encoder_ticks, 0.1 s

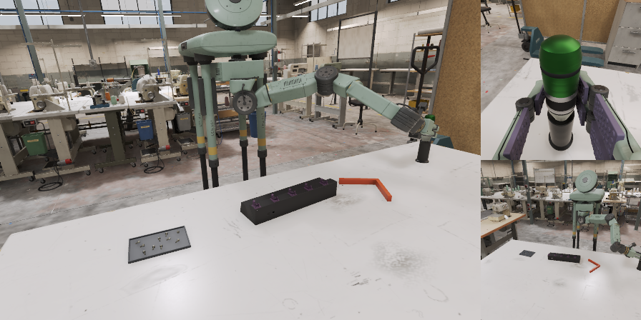R joints -63 105 122 68 130 91 -114, 688 586 129, -24 91 -34, 97 26 0, 37. Torso joints 600. Base. Camera 1373 -503 429, -87 35 -34, 39 92 -6
1328,3243,3435,2820,3527,3086,752,37,600,0,0,2048

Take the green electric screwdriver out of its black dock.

1328,3243,3435,2820,3527,3087,752,20,600,0,0,2048
